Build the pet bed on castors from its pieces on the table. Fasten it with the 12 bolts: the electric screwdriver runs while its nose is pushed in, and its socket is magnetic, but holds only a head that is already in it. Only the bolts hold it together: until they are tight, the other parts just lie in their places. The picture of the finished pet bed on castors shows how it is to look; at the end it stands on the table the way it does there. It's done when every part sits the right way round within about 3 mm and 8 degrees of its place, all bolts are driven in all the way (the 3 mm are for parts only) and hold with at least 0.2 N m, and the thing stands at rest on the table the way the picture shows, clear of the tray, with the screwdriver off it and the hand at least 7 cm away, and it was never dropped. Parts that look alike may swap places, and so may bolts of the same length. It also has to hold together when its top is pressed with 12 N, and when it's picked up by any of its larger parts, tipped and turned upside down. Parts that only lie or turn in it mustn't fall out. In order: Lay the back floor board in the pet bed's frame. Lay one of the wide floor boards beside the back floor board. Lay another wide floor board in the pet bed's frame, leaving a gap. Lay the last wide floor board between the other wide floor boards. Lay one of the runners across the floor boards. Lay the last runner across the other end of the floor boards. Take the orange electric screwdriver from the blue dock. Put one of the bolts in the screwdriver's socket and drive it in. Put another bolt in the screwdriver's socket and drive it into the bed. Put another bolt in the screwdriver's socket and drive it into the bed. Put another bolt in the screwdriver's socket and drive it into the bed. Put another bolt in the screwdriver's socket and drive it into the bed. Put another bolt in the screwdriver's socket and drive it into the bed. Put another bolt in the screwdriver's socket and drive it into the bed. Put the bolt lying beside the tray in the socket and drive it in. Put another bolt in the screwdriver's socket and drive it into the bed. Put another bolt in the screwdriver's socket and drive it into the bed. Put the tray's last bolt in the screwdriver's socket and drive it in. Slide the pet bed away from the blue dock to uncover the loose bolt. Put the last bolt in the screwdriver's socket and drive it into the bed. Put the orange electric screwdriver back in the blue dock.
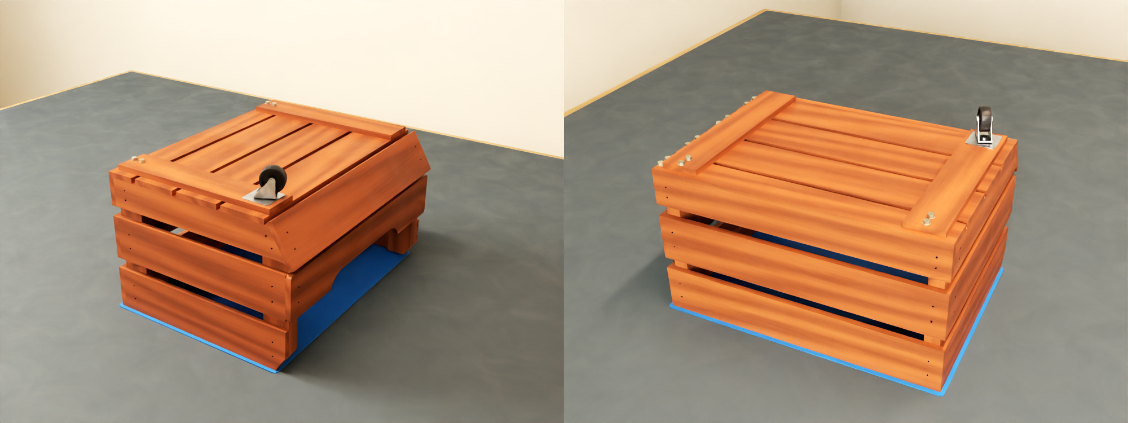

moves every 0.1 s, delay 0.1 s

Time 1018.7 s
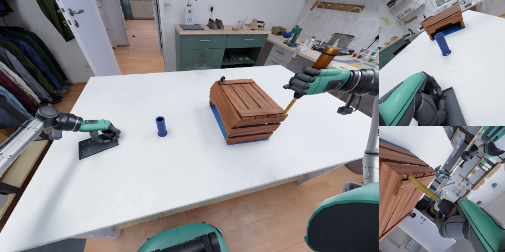C547 R588551352452513587414514451000t535564602i520538567m505537567r490533563l478532560e605580258 L418621329523597490420512441001t517465606i518441608m506456574r490460566l479461560e394573241 E486537

hold
R500505500r499510491
hold
R500505501l500508488
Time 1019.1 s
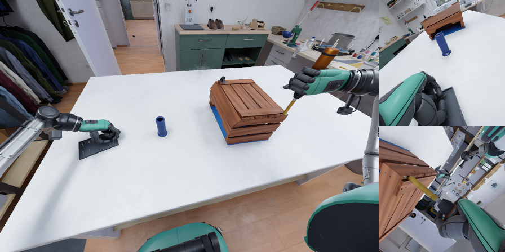C547 R588551352452513587414514451000t535564602i520538567m505537567r490533562l478532560e605580258 L418621329523597490420513441001t517465606i518441608m506456574r490460566l479461560e394573241 E486537

R500505501
hold
R500505501
hold
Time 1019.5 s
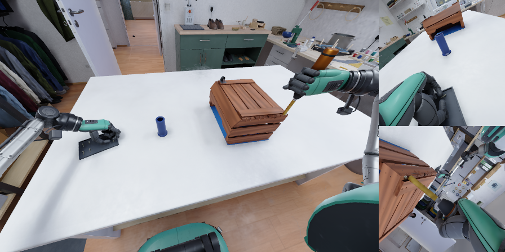C547 R588552352452513587414514451000t535564602i520538567m505537567r490533562l478532559e605580258 L418621329523597490420513441001t517465606i518441608m506456574r490460566l479461560e394573241 E486537

R500505501r500511492 Lt500499500
hold
hold
hold
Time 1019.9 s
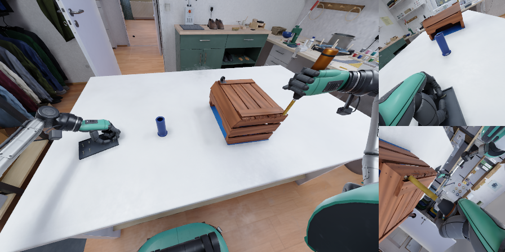C547 R588552352452513587414514451000t535564602i520538567m505537567r491533562l478532559e605580258 L418621329523597490420513441000t517464606i518441608m506456574r490460566l479461560e394573241 E486537

hold
hold
hold
Rr498510492
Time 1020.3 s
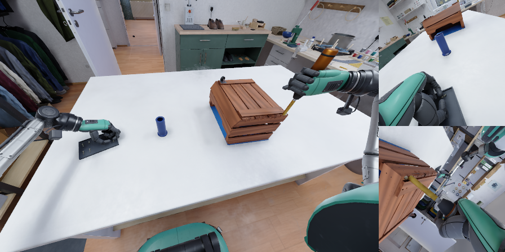C547 R588552352452513587414514451000t535564602i520538567m505537567r491533562l478532559e605580258 L418621329523597490420513441000t517464606i518441608m506456574r490460566l479461560e394573241 E486537

Rm500510493
hold
hold
hold
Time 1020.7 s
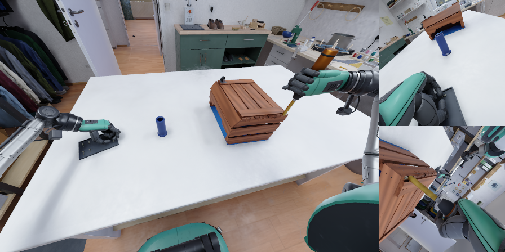C547 R588552352452513587414514451000t535564602i520538567m506537567r490533562l478532559e605580258 L418621329523597490420513441000t517464606i518441608m506456574r490460566l479461560e394573241 E486537

hold
hold
hold
hold
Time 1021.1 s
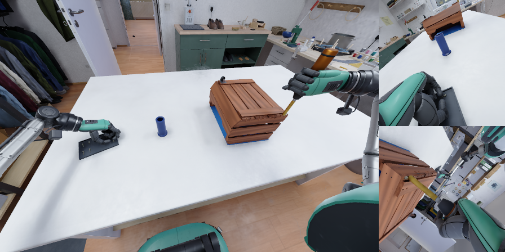C547 R588552352452513587414514451000t535564602i520538567m506537567r490533563l478532560e605580258 L418621329523597490420513441000t517464606i518441608m506456574r490460566l479461560e394573241 E486537

hold
R500504501
R500505501i501507489m500509492
hold
Rr500510492
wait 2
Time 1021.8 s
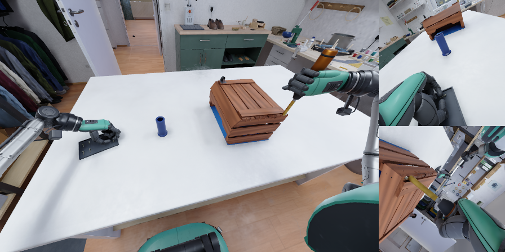C547 R588552352452513587414514451000t535564602i520538567m506537567r491533563l478532559e605580258 L418621329523597490420513441000t517464606i518441608m506456574r490460566l479461560e394573241 E486537

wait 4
Rr499510492
hold
hold
hold
Rr498510491
hold
L501501501
Ri500508490
hold
Rr499511492 L500501500
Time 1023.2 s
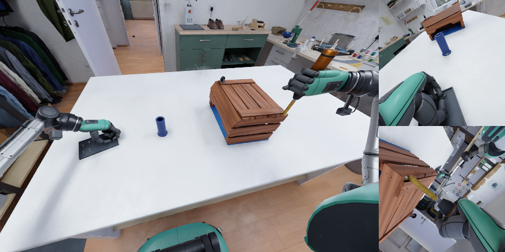C547 R588552352452513587414514451000t535564602i520538567m506537567r490533562l478532559e605580258 L418622330523597490420513441000t517464606i518441608m506456574r490460566l479461560e394573241 E486537

Lt500501501
Ri501508490m499510493
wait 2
Lt500502501
hold
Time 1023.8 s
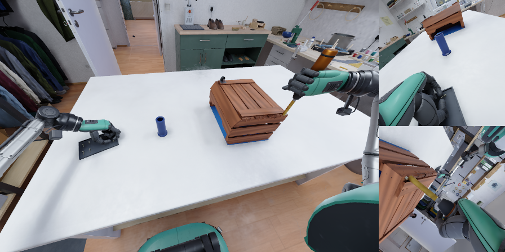C547 R588552352453513587414514451000t535564602i520538567m505537567r491533562l478532559e605580258 L418622330523597490420512441000t517464606i518441608m506456574r490460566l479461560e394573241 E486537

hold
Rm500510493l501508488 Lt500500501i500502500
Lt500497501i501505500
hold
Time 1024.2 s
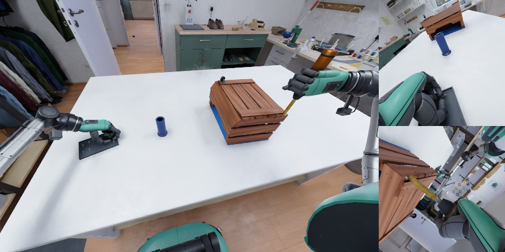C547 R588552352453513587414514451000t535564602i520538567m505537567r491533562l478532559e605580258 L418622330523597490420512441000t518464606i518442608m506456574r490460566l479461560e394573241 E486537

Lt500497500i501505499
Lt500497500i500504500
Rm500510492 L501500501t500497500i500503500
Lt500500499i500501499
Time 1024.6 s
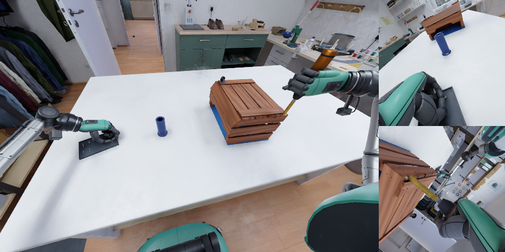C547 R588552352452513587414514451000t535564602i520538567m505537567r491533562l478532559e605580258 L418622329523597490420512441000t518461606i519447609m506456574r490460566l479461560e394573241 E486537

Rl500508488 Lt500497498i501504497m500500497r500500498l500500498
Lr500500497
Lm500500497l500500497
Lm500500497r500500497
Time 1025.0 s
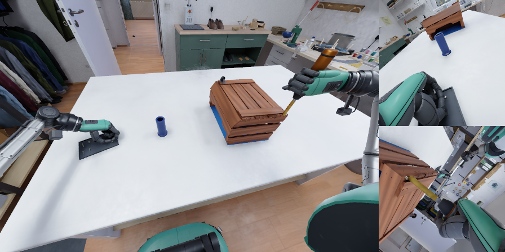C547 R588552352452513587414514451000t535564602i520538567m505537567r491533562l478532559e605580257 L418622329523597490420512441000t518460606i519448608m506456572r490460564l479461558e394573241 E486537

L500501500m500500497r500500497l500500498
Lm500500497r500500497l500500498
Lm500500497r500500497l500499498
Rr500511492 Lm500500497l500499498
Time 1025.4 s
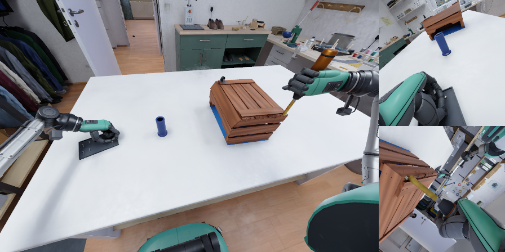C547 R588552352452513587414514451000t535564602i520538567m505537567r491533562l478532559e605580258 L418622329523597490420513441000t518460606i519448608m507456567r490460560l479460555e394574241 E486537

L501501501m500500497r500499498l500499498
Lm500499498l500499498
Le513514501
Lr499499499
Rr499510492
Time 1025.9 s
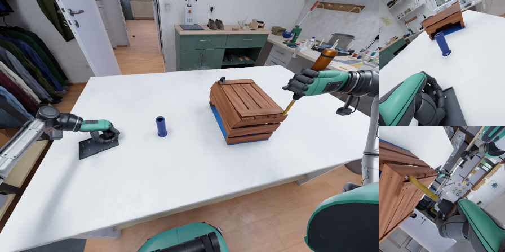C547 R588552352452513587414514451000t535564602i520538567m505537567r491533563l478532559e605580258 L418622330523597490420513441000t518460606i519448608m507455565r490459558l478459552e398577241 E486537

L500501500r499499499
Rr498510492 Lr500499499
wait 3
Lt501497498
hold
hold
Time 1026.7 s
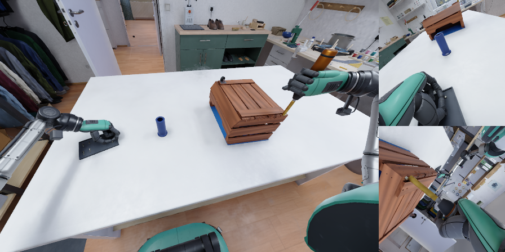C547 R588552352452513587414514451000t535564602i520538567m505537567r490533563l478532559e605580258 L418622330523597490420512441000t518460606i519448608m507455565r490458557l478459552e398577241 E486537

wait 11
Rr500510491
hold
Rm501510492
hold
hold
hold
Rm500510493r499511492
hold
R500504500m499510493
R500503500r498510492 L500499501
R500501500 L500496501
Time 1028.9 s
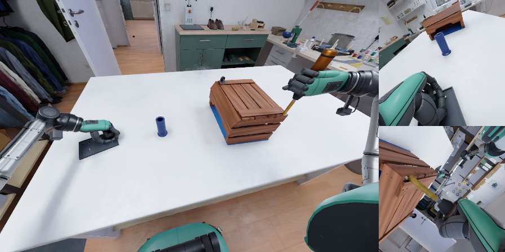C547 R588552352452513587414514451000t535564602i520538567m506537567r491533562l478532559e605580257 L418622330523597489420512441000t518461606i520448608m507455565r490458557l478459552e398577241 E486537

R500498500 L500491501
R501497499 L501486501499498498500
R501496498 L502483502498496494500
R501495498 L503484504497493489500
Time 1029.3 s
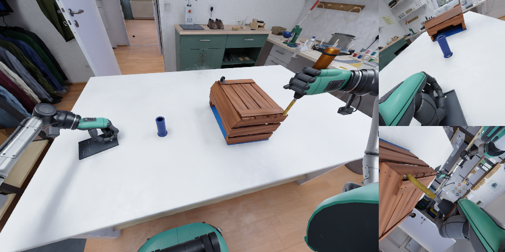C547 R588551352452512587414514451000t535564602i520538567m505537567r490533562l478532559e605580257 L418617330526596489422514439000t518461606i520448608m507455565r490458557l478459552e397576241 E486537

R500493499 L503487507496490484500t501496498
R498489499 L504490507495488481500
R495487499 L504492508494487480500
R488484500m500509492 L505492508494487480500
